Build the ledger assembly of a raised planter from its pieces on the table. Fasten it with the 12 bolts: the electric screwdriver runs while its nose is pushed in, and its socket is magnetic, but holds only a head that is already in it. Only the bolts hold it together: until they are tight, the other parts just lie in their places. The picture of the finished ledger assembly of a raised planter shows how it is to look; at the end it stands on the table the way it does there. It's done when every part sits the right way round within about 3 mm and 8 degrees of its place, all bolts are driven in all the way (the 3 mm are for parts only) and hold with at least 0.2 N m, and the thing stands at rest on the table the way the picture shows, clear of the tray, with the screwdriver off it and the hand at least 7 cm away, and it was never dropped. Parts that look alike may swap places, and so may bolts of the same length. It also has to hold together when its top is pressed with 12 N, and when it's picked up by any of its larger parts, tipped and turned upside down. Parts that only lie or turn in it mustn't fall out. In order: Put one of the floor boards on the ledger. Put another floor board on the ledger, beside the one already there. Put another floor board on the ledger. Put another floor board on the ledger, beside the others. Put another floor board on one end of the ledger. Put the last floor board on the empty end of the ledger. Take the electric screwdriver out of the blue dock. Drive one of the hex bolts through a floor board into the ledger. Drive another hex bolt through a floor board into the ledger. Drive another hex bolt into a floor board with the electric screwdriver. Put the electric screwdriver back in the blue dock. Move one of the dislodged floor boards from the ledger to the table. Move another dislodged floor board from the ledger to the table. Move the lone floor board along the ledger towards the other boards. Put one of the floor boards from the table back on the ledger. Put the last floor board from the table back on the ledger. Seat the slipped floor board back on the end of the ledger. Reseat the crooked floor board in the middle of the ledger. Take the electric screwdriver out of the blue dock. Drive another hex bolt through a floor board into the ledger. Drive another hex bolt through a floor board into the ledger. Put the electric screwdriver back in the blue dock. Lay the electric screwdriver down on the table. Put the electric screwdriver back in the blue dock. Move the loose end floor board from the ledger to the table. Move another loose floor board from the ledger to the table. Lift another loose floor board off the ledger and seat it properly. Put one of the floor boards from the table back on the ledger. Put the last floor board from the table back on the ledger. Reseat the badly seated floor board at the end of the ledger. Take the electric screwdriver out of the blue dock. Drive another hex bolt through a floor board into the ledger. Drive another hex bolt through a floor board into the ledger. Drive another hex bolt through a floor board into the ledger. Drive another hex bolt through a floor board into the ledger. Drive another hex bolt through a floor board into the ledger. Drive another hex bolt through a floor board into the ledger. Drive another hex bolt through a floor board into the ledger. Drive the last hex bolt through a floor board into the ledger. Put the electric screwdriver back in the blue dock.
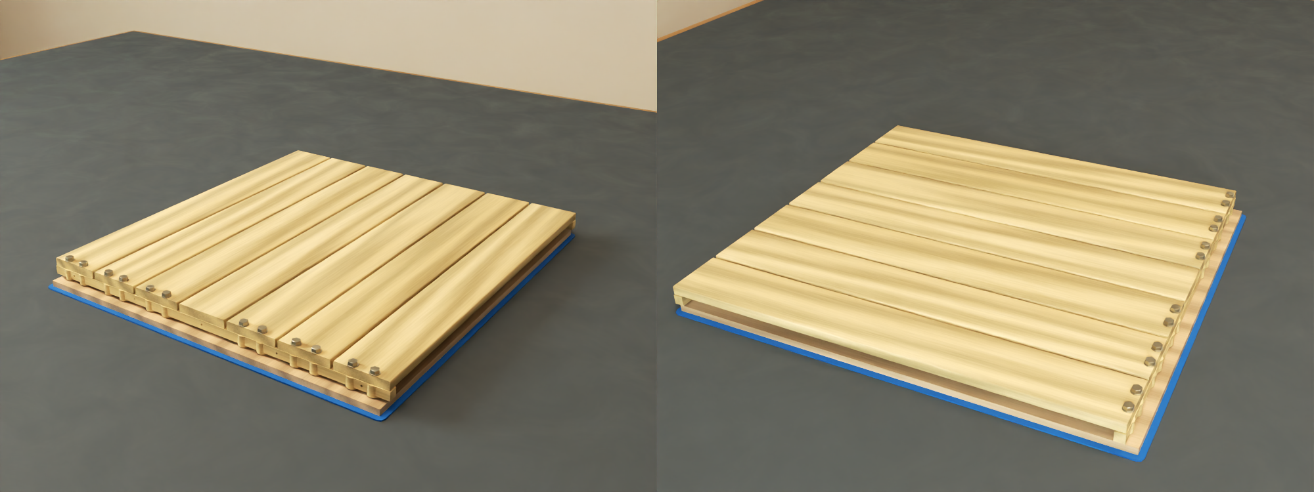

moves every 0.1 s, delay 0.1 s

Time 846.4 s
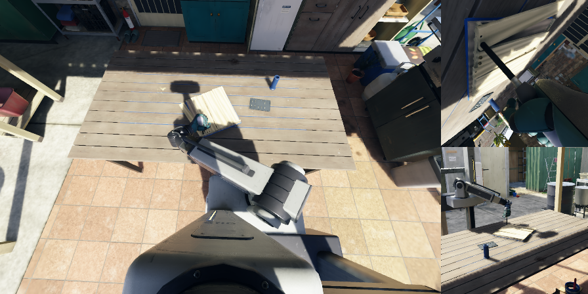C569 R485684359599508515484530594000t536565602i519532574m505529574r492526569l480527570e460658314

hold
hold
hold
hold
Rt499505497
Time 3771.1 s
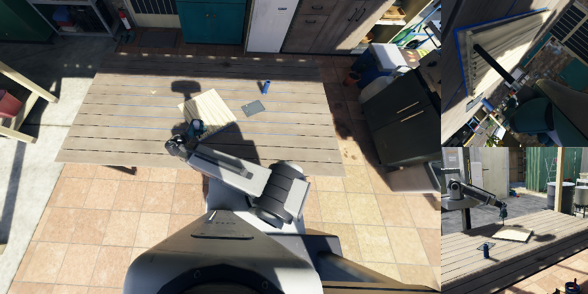C569 R482687353597507523476518595000t535565602i518532574m505529574r492526568l480527569e460663305

hold
R502502500
R502503500
hold
hold
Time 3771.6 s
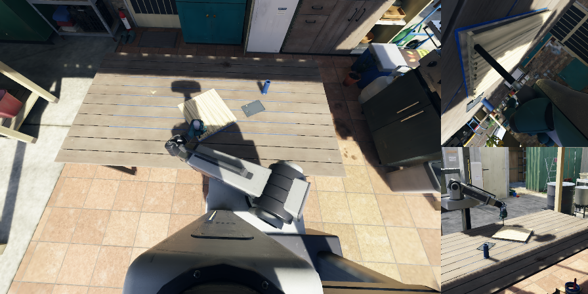C569 R483688353597507523476518595000t535565602i518532574m505529574r492526568l480527569e460663305

hold
hold
hold
hold
hold
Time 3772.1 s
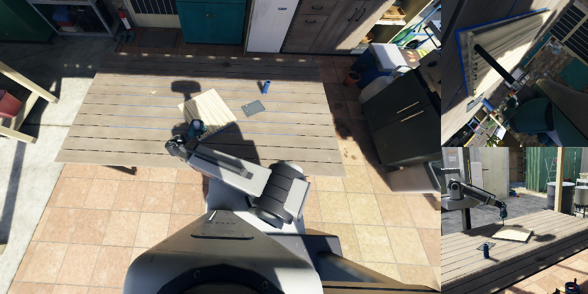C569 R483688353597508523476518595000t535565602i518532574m505529574r492526568l480527569e460663305

hold
hold
hold
hold
hold
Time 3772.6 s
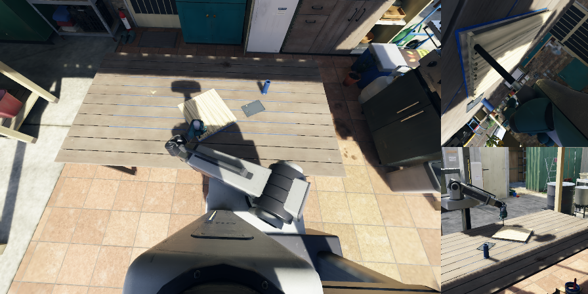C569 R482688353597507523476518595000t535565602i518532574m505529574r492526568l480527569e460663305

R501502501
hold
R501502501
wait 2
R501502502
hold
Rl501500479
R501500501500500500500
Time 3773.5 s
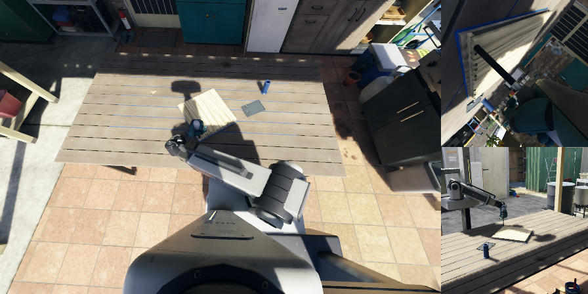C569 R482688353597507523476518595000t535565602i518532574m505529574r492526568l480527569e460664306

hold
hold
Rl502501479
hold
hold
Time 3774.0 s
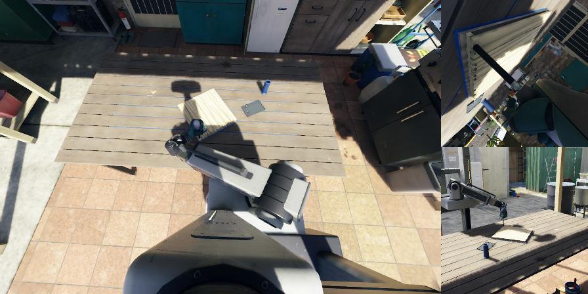C569 R482688353597508523476518595000t535565602i518532574m505529574r492526568l480527569e460663305

hold
R500499501l502501479
R500497500
R499497500
R499496501
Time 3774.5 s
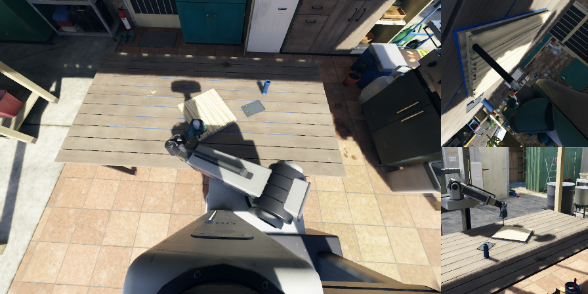C569 R482687353597507523476518595000t535565602i518532574m505529574r492526568l480527569e460663305

R500494501
R500494500
R501494500
R501495501l502500479
R501497501
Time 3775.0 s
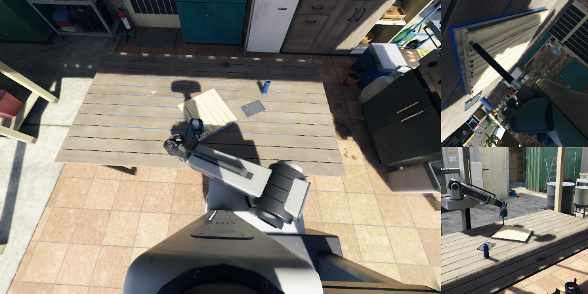C569 R482684353597507523476518595000t535565602i518532574m505529574r492526568l480528569e460661305

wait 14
Rl502501478
hold
Rr500500487
hold
hold
hold
hold
hold
Rr499501487
hold
hold
R501499501t499503499l502500479
hold
hold
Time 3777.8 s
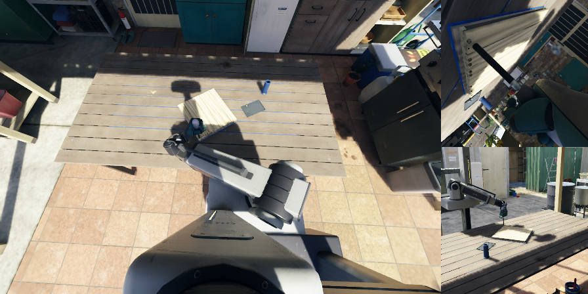C569 R482684353597507523476518595000t535565602i518532574m505529574r492526568l481527569e460661305

hold
hold
Rr500502488
hold
hold
Rt499502498
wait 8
Rt498502500
R503498502500501501500l501500479
R508495507500505501500
R515493513500509500500t499502499
R522493520500511500500
R526495525500511500500l502501479
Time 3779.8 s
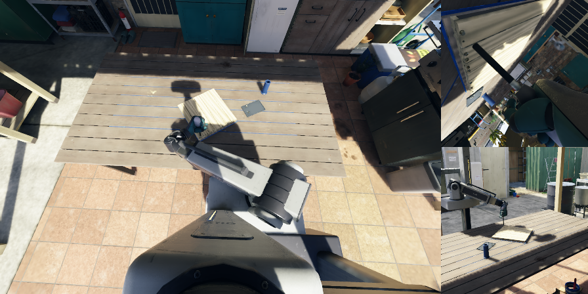C569 R486682356599507514485518597000t535565602i518532574m505529574r492526568l480527569e461659313

R531497530499512501500
R535498533500513501500r500502487
R538498534500513500500
R538498534500512500500
R539498534500511500500t499502498
